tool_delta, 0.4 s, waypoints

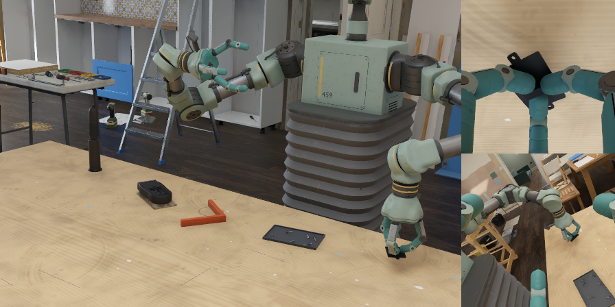R 23 249 1600, 81 0 -59, -29 87 -41, 110, tips 0 -63 146, 55 32 147, -55 32 146. L 424 642 1335, 0 100 -1, 99 0 -10, 8, tips 0 12 132, 11 -6 132, -11 -6 132. Base. Camera 689, 1 29 96, 100 -3 0

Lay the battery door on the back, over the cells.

R500499500500500500501t500500500i501500500m500501500 L500500466500500500492t500501500i497501498m503501498 B500500500
